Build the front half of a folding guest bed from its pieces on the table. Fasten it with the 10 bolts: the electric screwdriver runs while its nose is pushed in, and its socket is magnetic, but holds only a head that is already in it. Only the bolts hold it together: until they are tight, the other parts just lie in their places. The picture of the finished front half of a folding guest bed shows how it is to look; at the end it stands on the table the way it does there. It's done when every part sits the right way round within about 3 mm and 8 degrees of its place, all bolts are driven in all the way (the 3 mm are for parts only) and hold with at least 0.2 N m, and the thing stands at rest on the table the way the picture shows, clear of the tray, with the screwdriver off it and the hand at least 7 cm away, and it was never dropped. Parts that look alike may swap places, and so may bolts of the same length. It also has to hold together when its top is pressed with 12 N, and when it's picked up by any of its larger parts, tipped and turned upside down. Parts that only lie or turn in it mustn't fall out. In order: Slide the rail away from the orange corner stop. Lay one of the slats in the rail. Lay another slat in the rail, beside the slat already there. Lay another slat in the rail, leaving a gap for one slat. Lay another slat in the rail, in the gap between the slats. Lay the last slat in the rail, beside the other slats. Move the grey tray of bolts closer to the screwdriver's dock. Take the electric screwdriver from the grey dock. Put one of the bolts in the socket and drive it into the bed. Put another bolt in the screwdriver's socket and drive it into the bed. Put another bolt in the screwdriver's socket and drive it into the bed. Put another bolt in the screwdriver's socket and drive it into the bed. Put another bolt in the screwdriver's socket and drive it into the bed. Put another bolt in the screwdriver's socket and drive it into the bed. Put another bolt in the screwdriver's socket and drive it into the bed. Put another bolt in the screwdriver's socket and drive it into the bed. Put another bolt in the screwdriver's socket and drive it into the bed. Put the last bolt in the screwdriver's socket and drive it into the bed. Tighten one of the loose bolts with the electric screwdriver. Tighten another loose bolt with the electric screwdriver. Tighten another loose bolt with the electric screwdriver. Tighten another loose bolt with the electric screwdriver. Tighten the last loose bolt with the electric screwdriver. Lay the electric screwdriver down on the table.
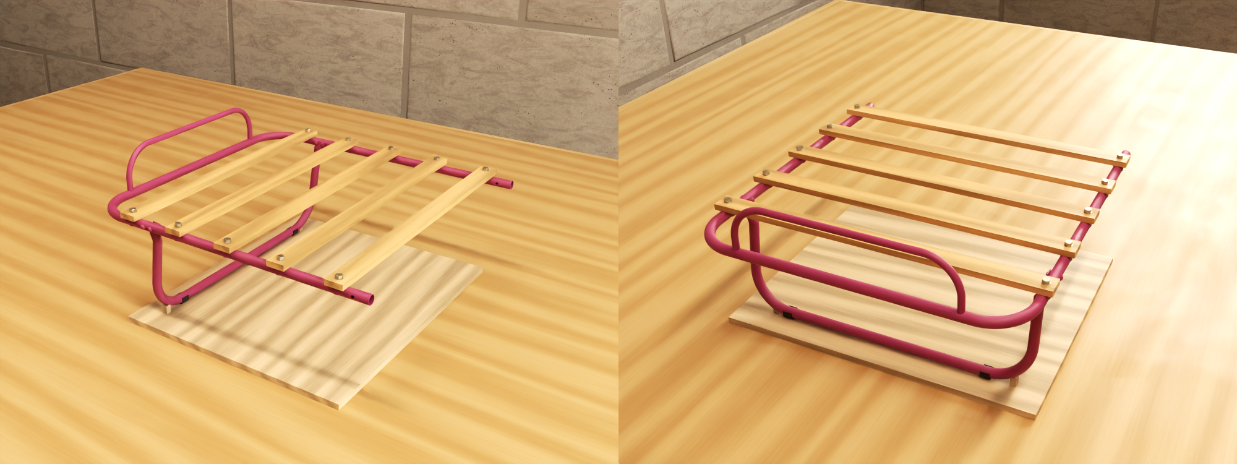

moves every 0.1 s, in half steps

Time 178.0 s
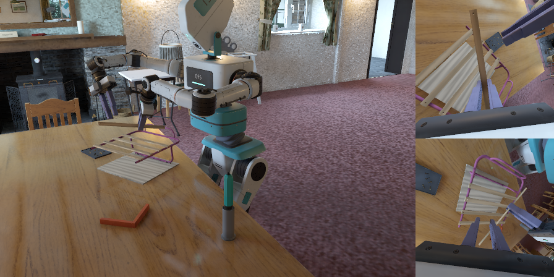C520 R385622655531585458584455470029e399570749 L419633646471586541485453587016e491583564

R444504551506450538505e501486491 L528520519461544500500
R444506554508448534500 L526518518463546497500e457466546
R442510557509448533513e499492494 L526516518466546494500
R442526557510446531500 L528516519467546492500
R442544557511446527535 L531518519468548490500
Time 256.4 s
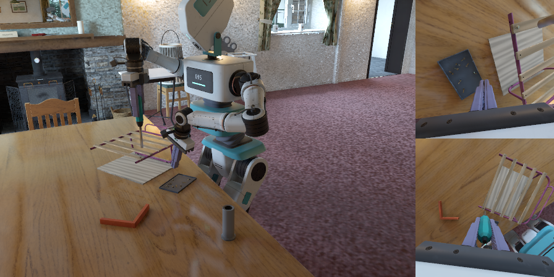C520 R429604600499600500537500593028e419549673 L458665609476591533431460560002e537597547

R574480551500504500500 L492480509539458503500
R586480556500506500500 L492480509542460502500
R582484551 L490480508543462500500
R572490544501504498500e503478517 L493480507544464499500
R547506530 L493480507545466494500
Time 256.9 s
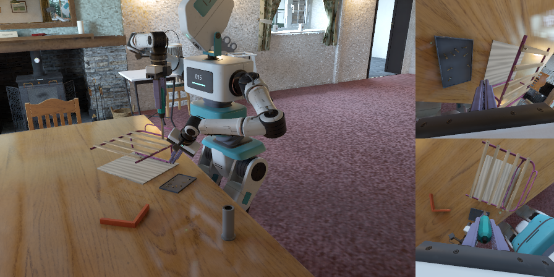C520 R449600613499600500540501591028e417542680 L456659611460573555417446511002e552599548

R523520513 L490478508546466493500
R508518503 L490478508549470492500
L494478505549472492500
R501500498 L494478505550474490500
L494476505551476489500e514512507
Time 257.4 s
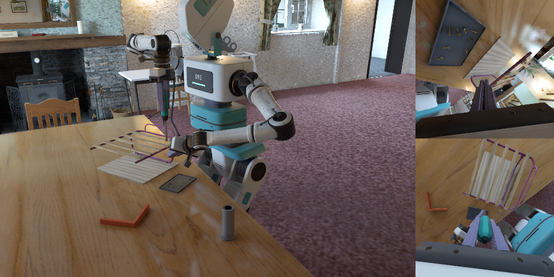C520 R451603614500600500541500591028e417543680 L454653613448547571416460464002e560602550

L494476505553480485500
L494476505553484485500
L494478505549486488500
L495480504545488487500
L498484503534494489500
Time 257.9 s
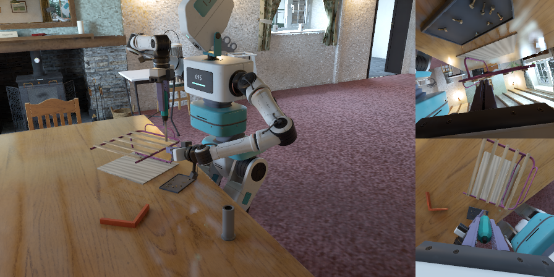C520 R451603614500600500540500591028e417543680 L452647614442520579419494442002e562608553

L499490502523496494500
L499494502
L500498500503500499500
L500500500
hold
hold
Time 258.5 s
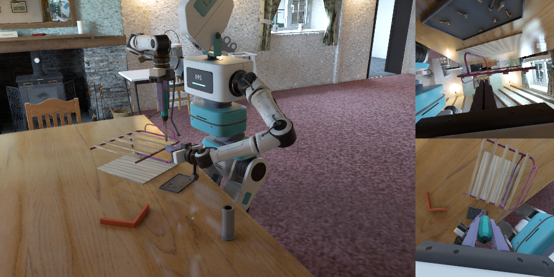C520 R451603614499600500540500591028e417543680 L452646614441515580419500441002e562610553

hold
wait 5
R504504501
R507512500
R506514499
R504510498
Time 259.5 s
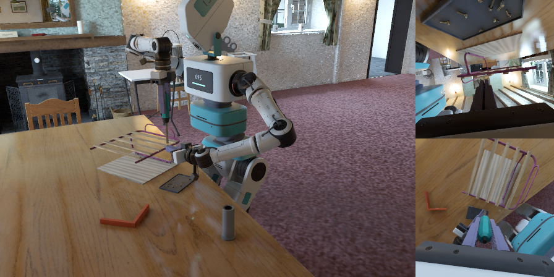C520 R452606613499600500540500591028e417544680 L452646614441515580419500441002e562610553

R503506499
R500504500
R500502500
R502502501
R502502501
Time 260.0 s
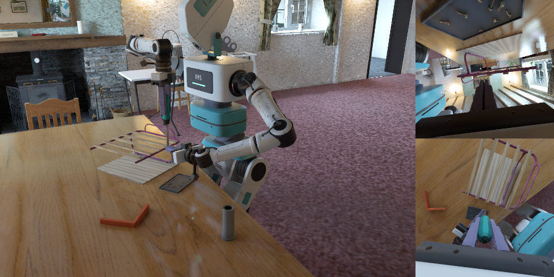C520 R452607613499600500540500591028e416544679 L452646614441515580419500441002e562610553

R499502502
R499504502
R500506500
R500508500
R500512500
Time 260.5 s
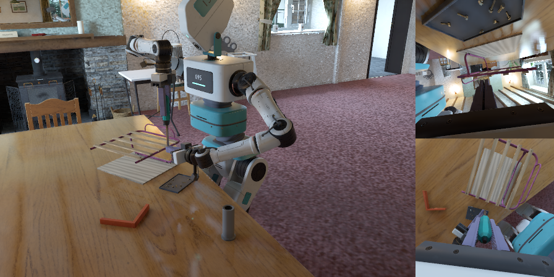C520 R452609613500600500540500591028e416545679 L452647614441516579420500441002e562610553

R500512500 L499494502
R499512502
R502510501
hold
R500500500
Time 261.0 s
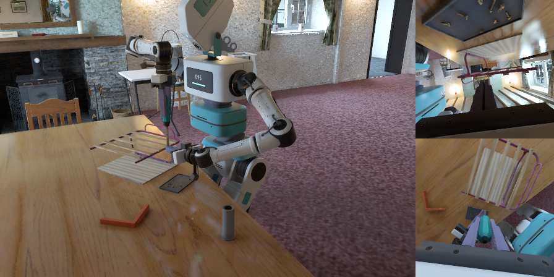C520 R452609614499600500540500592028e416546679 L452647614442516579419500441002e562609553

R500494500
hold
hold
R501502498
hold
hold
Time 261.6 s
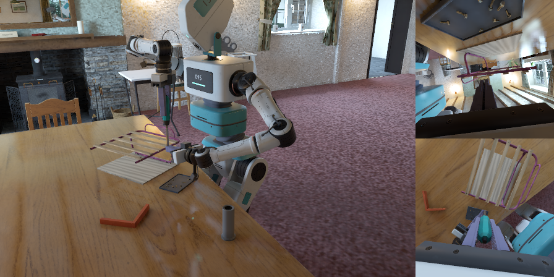C520 R452608613499600501540500591028e416545679 L452646614441516580419500441002e562610553

hold
L500498500502500501514
L500498500502500501510
hold
hold
hold
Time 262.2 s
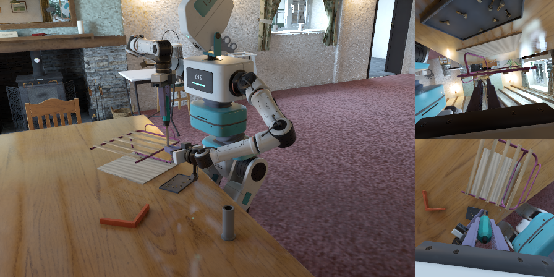C520 R452609613499600500540500591028e416545679 L452646614441515580419500441012e562610553

hold
R500498500 L501500498
R498480503 L512500486
R492466504 L522498474498500496500
R462470513e489488527 L526504472493498481500
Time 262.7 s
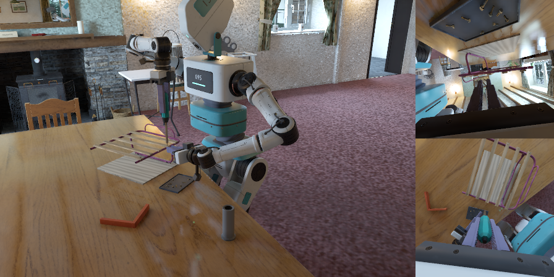C520 R451605614500600500540500592028e416544680 L455646610442518579420502441012e564608553

R429486522 L523516477489496463500
R409494528 L518524484484494453500
R402498528 L517526490482492449500
R400500526 L517524490482490449500
R398502525 L517524490480488448503
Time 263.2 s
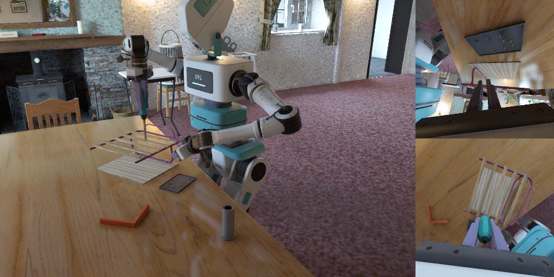C520 R425604621500600500540500591028e407547693 L460652606453554569431526433012e565597551

R398502525 L518524488480486448500
R399500528e481512538 L517524485479482449500
R399498528 L517522485475480452500
R399496528 L519520486474480453496e446480487
R399500528 L519520486474476453500
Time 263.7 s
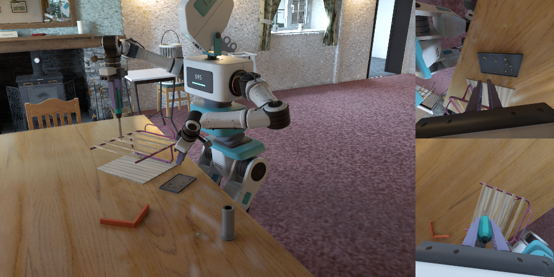C520 R396604629500600500540500591028e402551702 L465658603475585547459535416015e555591547

R399502528 L519520486473474455500
R399500531 L519520486470474458500
R402498530 L520518485468474459500
R412502527 L520518485466474460500e411482503
R427508523 L520516485466474465500
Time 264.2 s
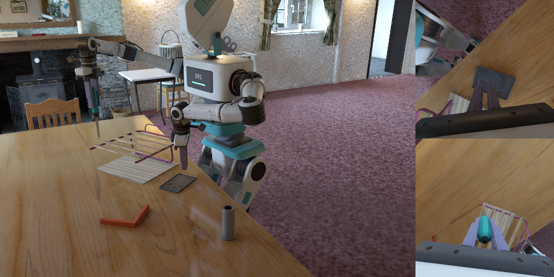C520 R370605637500600500540500591028e399555705 L471664598503599516493516402010e533588546

R456518511 L519520486469476471500
R483526503 L514528490472480476500
R497516501 L509532494484490484500
L504532501495496494500
R503498499 L502520501
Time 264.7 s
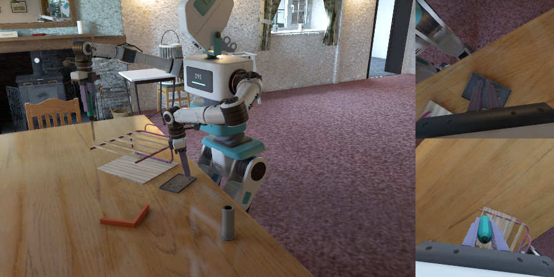C520 R366609639499600500541500591028e398557705 L474671596518598501507500400010e519589549

L502506501
hold
hold
L500500500
R501498498
hold
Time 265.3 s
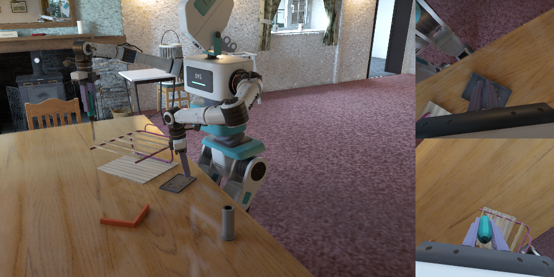C520 R366609638499600500540500591028e398557705 L474672596517598501507500400010e519589549

hold
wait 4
R503502499
R507508497
R508510496
R505508496
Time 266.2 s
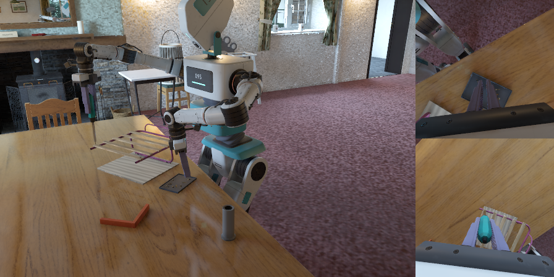C520 R367611638499600500540500591028e398558705 L474672596517598501507500400010e519589549

R501504498
R500502500
hold
R499500502
R499502502
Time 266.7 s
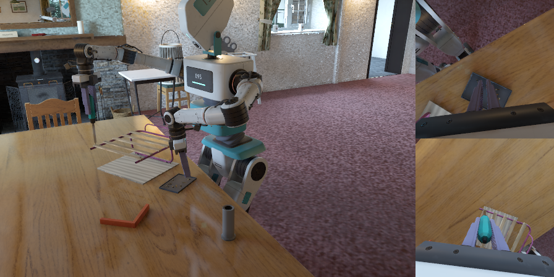C520 R367612638499600500540500591028e398558705 L474672596517598501507500400010e519589549

R500504500
R501504498
hold
R500498500
hold
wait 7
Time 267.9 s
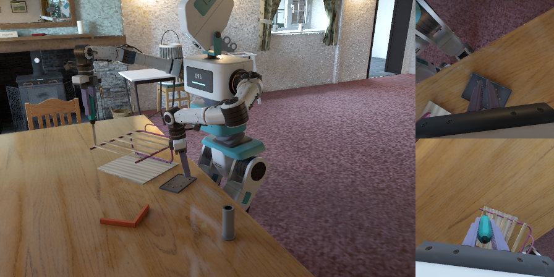C520 R367613638499600500540500591028e398559706 L474672596517598501507500400010e519589549

R500500500 L497506501
R500504500 L494518501
R499506502 L493526500500498500500
R496504499 L494528498
L496524499
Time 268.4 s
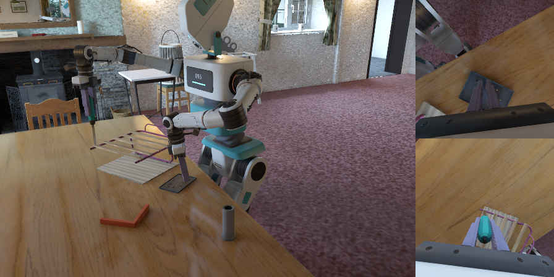C520 R366614637500600500540500591028e398559705 L472677596517598501508500400010e518592550

R505504496 L498520499
R510504500 L498512499500500500490
R505504506
R499502509
R491502503 L499502502
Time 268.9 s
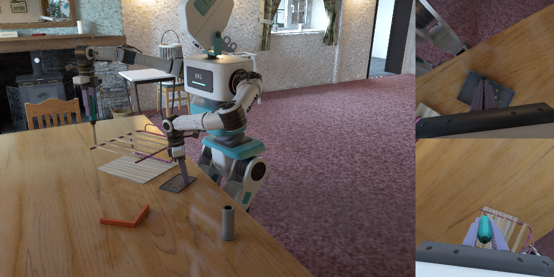C520 R367614638499600499540501591028e397559707 L472679596518598501508500400002e517593551

R492502497
R500502493
R506502495
R506502502
R501502506
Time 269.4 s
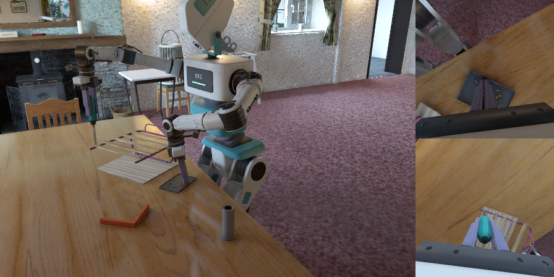C520 R367614638498600500540501591028e398559706 L472679596517598501508500400002e517593551

R495500504
R493500500
R496500495
R502502494
R506502499
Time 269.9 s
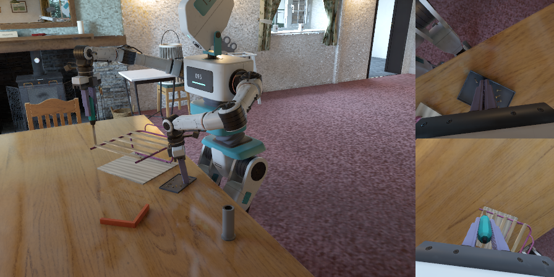C520 R367614638499600501541499591028e398559705 L472679596517598501508500400002e517593551

R505502503
R499502504
R496502502
R496502499
R498502496
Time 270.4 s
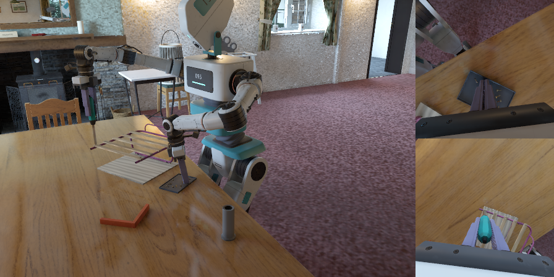C520 R367614638500600500540500591028e397559706 L472679596517598501508500400002e517593551

R502502497
R504502501500500500500
R501502503
hold
R499500502
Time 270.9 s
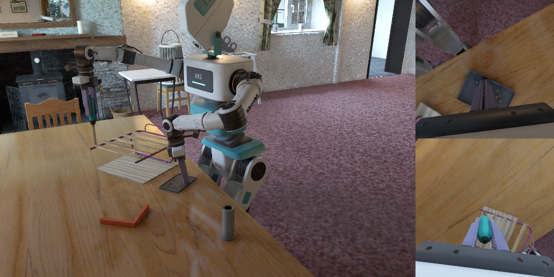C520 R367614638500600500540500591028e397559706 L472679596517598501508500400002e517593551

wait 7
R500502500
R500506500
R501512498
R500514500
hold
hold
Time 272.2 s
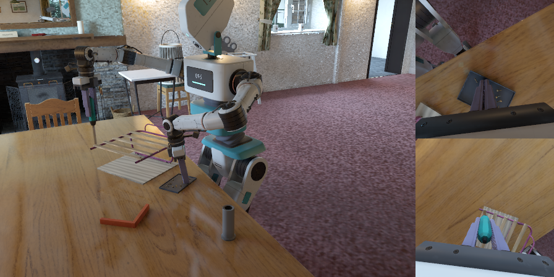C520 R367615638499600500540500591028e397560706 L472679596517599501508500400002e517593551

hold
hold
R500508500
hold
hold
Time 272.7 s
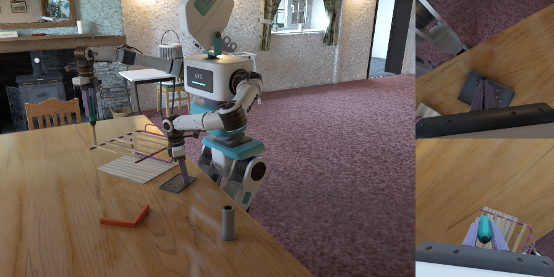C520 R367615638499600500540500591028e397560706 L472679596517599501508500400002e517593551

hold
hold
R500504500
R500498500
R500498500
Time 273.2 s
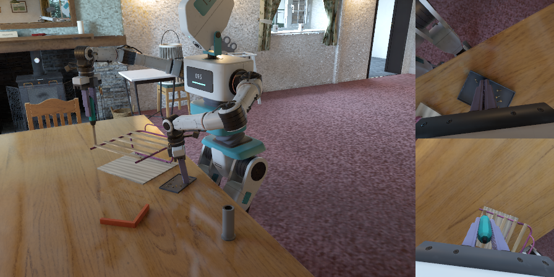C520 R367614638500600500540500591028e397560706 L472679596517598501508500400002e517593551

hold
hold
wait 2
R500502500 L501496498
R500510500 L501480498
R500516500 L497462501504502505500
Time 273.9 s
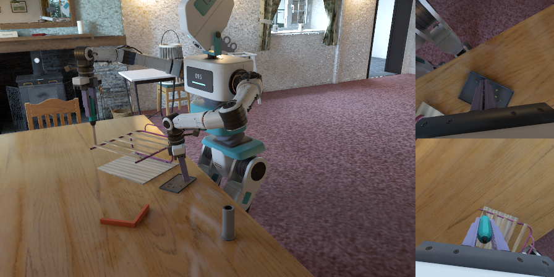C520 R367615638499600500540500591028e397560706 L472676596517599501507500400001e518592550

R500516500 L488454507514510512500
R500512500 L483456515524520521500
L477464520531526529500
L475474522534530535500
R500512500 L475478522533530537500
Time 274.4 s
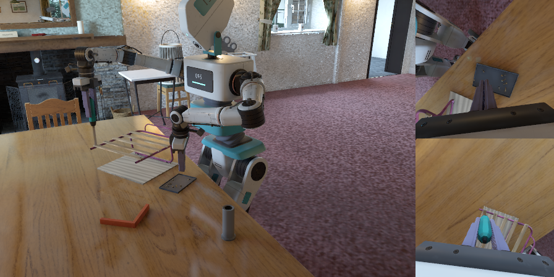C520 R367616638499600500540500591028e397560706 L467666601495597525482524405002e533590547

L475476522531528540500
L475476522530528542500
L477474520527526542500
R500512500 L475472519525524546500
L475472522523524547500
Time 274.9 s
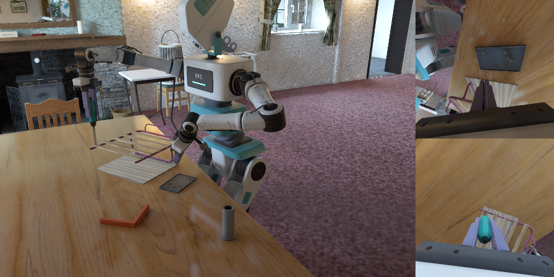C520 R367616638499600500540500591028e397560706 L460658607468578553447532421002e551594547

L477474520522522549500
L478472519521520551500
R500512500 L480470518520520552500
L480470515517516553500
L481472514515512549500
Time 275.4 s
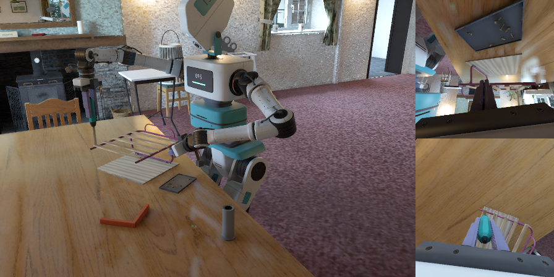C520 R367616638499600500540500591028e397560706 L454650612448546572423513437002e561600550

R498512499 L484476513512510542500
L489482509508506532500e504520505
Re502500501 L492488504504502519500
L494494501502502508500
R498512499
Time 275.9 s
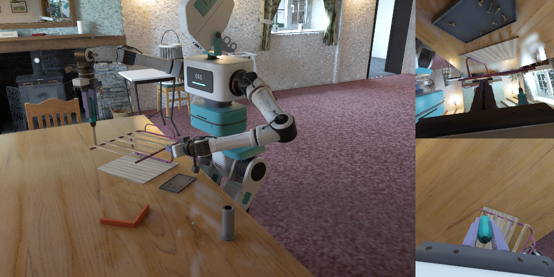C520 R367616638499600500540500592028e397560706 L452646614444531577419500441002e562605552

hold
R500512500
hold
hold
hold
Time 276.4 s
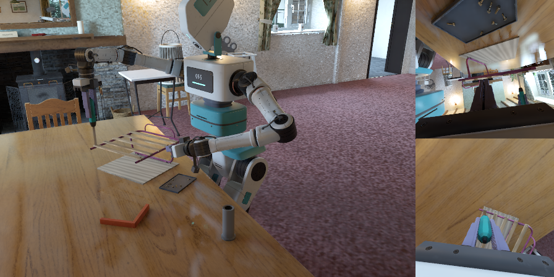C520 R367616638499600500540500591028e397560706 L452646614444531577419500441002e562605552

hold
hold
hold
hold
hold
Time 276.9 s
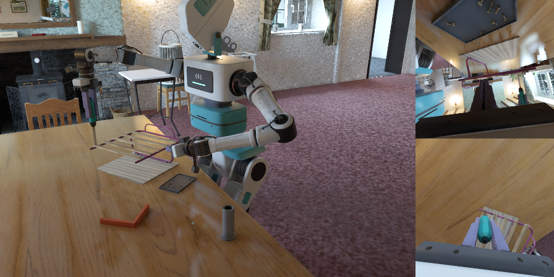C520 R367616638499600500540500591028e397560706 L452646614444531577419500441002e562605552

hold
hold
hold
hold
hold
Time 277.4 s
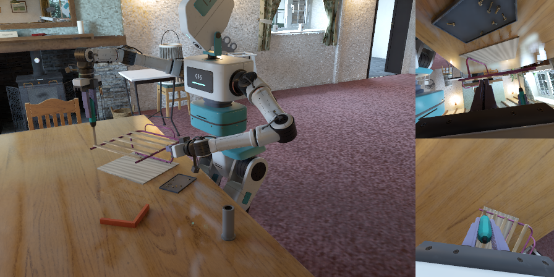C520 R367616638499600500540500591028e397560706 L452646614444531577419500441002e562605552

hold
hold
hold
hold
hold
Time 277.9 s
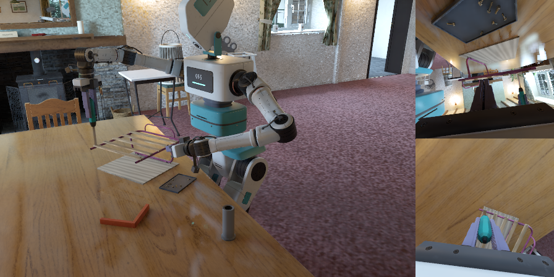C520 R367616638499600500540500591028e397560706 L452646614444531577419500441002e562605552

hold
hold
hold
hold
hold
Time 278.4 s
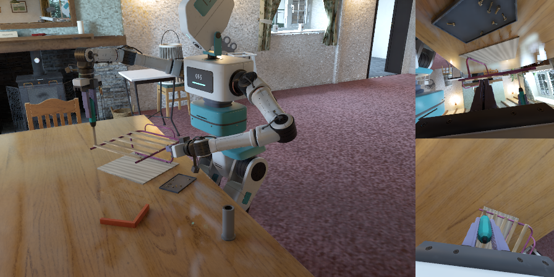C520 R367616638499600500540500591028e397560706 L452646614444531577419500441002e562605552

hold
hold
hold
hold
hold
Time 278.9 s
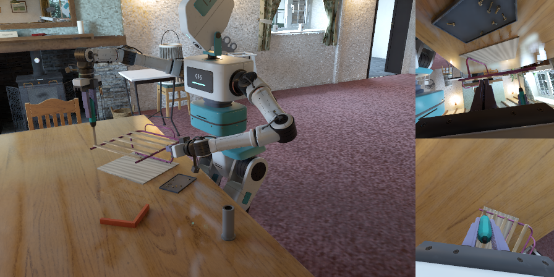C520 R367616638499600500540500591028e397560706 L452646614444531577419500441002e562605552

hold
hold
hold
R500506500
R500496500
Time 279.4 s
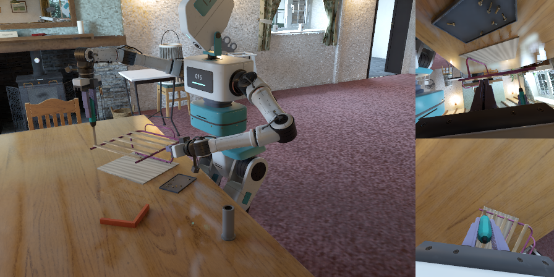C520 R367616638499600500540500591028e397560706 L452647614444531577419500441002e562605552

R500492500500498500500
R500494500500492500500
R500490500500492500500
R500484500500496500500
R500466500
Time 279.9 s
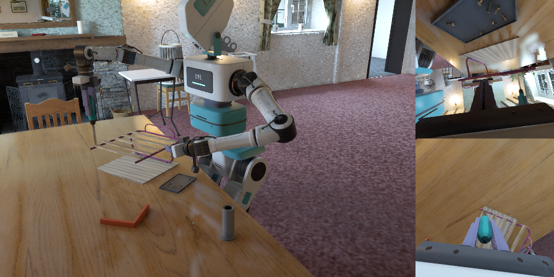C520 R367613638500600500536500593028e398559706 L452646614444531577419500441002e562605552

R500444500
R522444493
R556466485
R584486480
R598490477500502500500
